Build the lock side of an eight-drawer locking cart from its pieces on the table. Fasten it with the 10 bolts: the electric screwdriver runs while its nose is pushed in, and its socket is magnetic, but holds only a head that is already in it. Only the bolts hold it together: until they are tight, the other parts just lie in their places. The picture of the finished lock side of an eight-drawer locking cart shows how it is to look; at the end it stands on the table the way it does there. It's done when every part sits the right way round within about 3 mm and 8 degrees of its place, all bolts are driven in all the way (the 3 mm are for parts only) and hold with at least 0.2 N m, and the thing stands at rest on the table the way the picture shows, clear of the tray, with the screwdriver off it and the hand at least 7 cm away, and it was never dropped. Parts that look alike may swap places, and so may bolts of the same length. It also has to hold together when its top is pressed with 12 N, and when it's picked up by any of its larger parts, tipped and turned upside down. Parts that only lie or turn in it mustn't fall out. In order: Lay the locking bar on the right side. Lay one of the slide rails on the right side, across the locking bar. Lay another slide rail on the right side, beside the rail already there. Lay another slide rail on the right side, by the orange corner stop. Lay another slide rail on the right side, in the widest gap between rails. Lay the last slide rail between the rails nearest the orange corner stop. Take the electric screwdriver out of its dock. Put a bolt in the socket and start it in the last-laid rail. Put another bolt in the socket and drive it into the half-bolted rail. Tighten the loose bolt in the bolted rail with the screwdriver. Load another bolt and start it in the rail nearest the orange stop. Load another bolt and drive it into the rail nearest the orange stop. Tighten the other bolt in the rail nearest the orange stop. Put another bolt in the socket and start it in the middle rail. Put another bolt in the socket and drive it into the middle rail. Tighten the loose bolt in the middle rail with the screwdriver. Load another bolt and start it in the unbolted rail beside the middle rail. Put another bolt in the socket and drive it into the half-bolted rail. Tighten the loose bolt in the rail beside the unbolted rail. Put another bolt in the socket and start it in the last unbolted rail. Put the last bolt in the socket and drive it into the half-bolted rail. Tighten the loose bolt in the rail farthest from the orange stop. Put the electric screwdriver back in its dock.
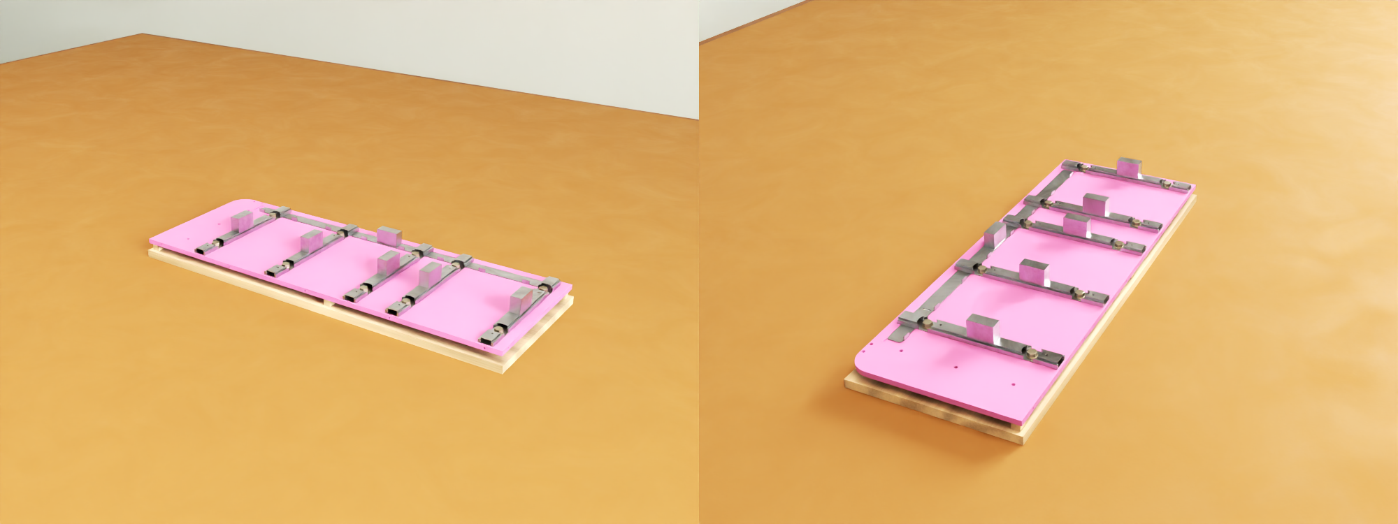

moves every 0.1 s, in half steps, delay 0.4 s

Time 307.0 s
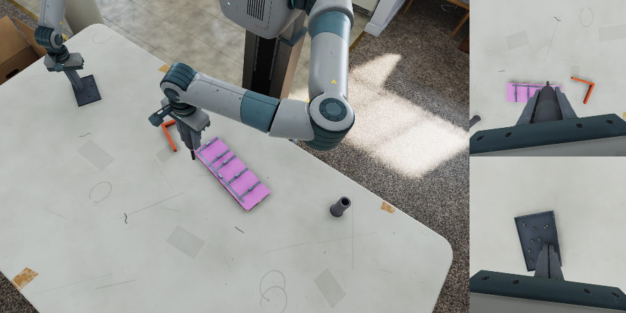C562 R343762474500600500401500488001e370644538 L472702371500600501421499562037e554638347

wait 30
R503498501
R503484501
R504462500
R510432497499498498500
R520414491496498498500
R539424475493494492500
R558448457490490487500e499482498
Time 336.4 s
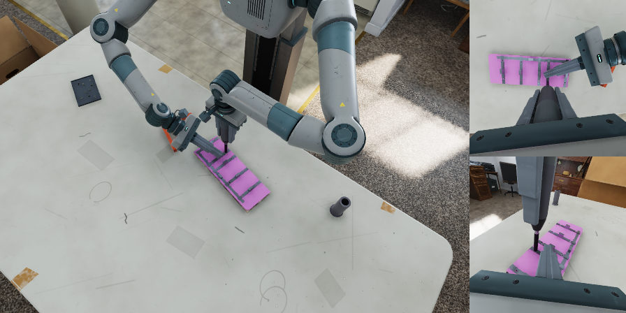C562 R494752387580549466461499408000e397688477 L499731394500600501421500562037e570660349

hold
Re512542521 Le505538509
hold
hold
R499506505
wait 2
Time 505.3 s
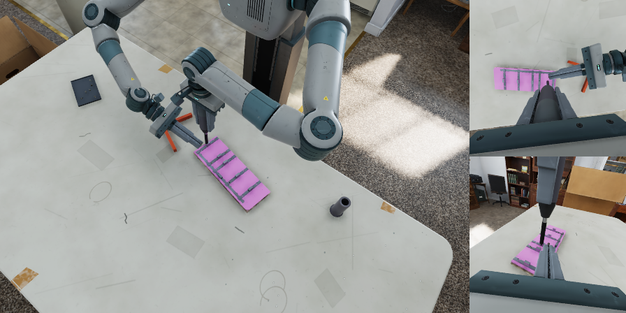C562 R479741394580543458454498411001e386685494 L484714397500600500421500562037e552656349

R503532505 L507538512
R503518501 L503528505
L502516503
R501502502 L501506502
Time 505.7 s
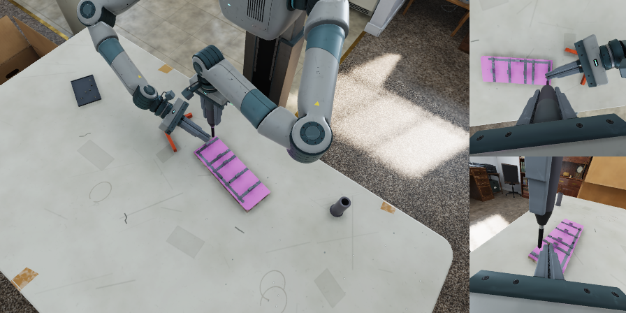C562 R483749402580550466462499408001e387684491 L488723407500600501421500562037e550663351

hold
L501500502
R501498502
hold
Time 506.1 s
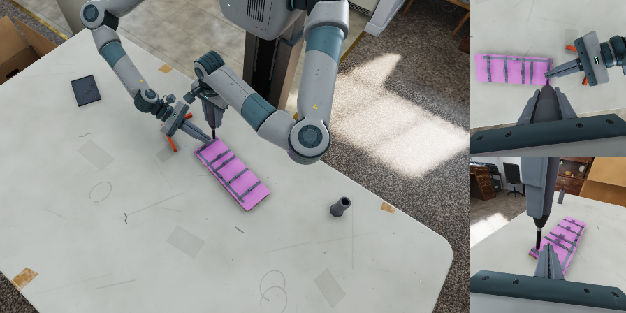C562 R483751401580550467462499407001e388686491 L488727407500600501421500562037e551666351

hold
hold
hold
hold
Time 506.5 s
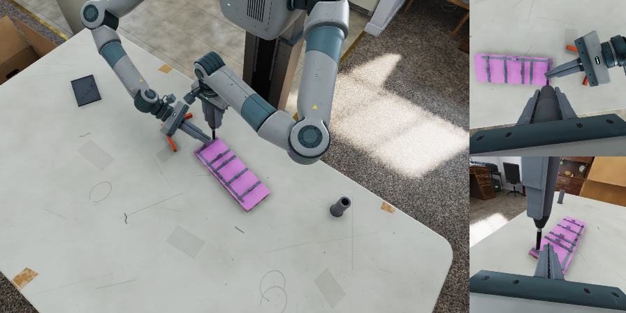C562 R483751401580550467462499407001e388686491 L488727407500600501421500562037e551666352

hold
hold
hold
hold
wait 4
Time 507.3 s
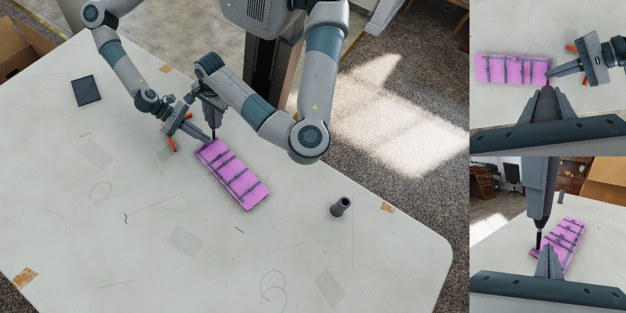C562 R483751401580550467462499407001e388686491 L488727407500600501421500562037e551666352

hold
hold
hold
hold
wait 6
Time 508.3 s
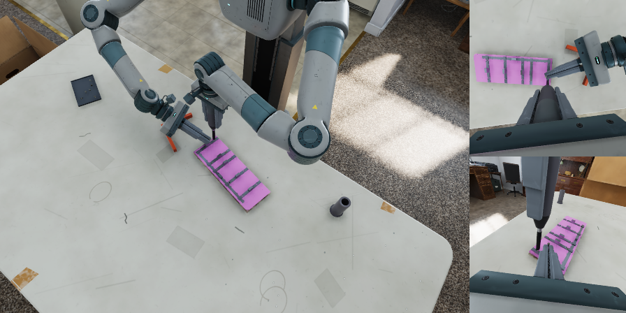C562 R483751401580550467462499407001e388686491 L488727407500600501421500562037e551666352

hold
hold
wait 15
R501500502 L504498502
R501504502 L504500502
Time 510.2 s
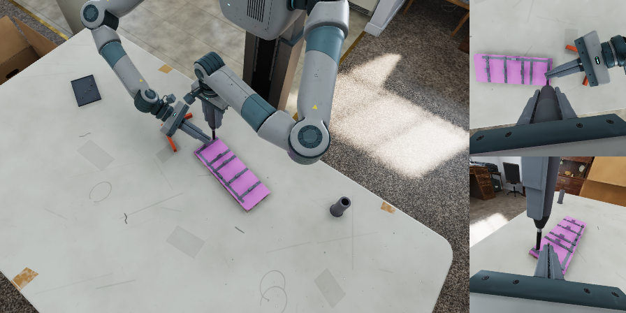C562 R483751401580550467462499407001e388686491 L488727407500600501421500562037e551666352

R502506503 L504502502
R504508502 L502502503
R504508502 L501502502
R504510502 L501502502
R502508503 L501502502
R502512503
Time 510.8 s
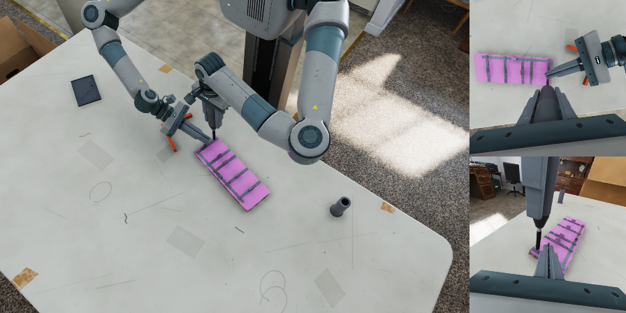C562 R483752402580550467462499407001e388687491 L488728407500600501421500562037e551666352

R502510503 L501502502
R502508503 L501502502
R502506503502500503500 L503502501
L503502501
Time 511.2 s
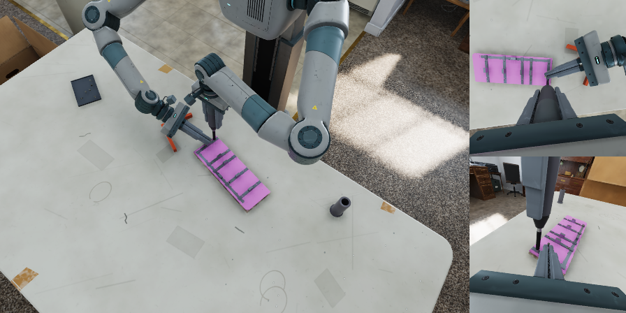C562 R483752402581549466462499408001e388688492 L488729407500600501421500562037e552667352

L503502501
L502502503
hold
hold
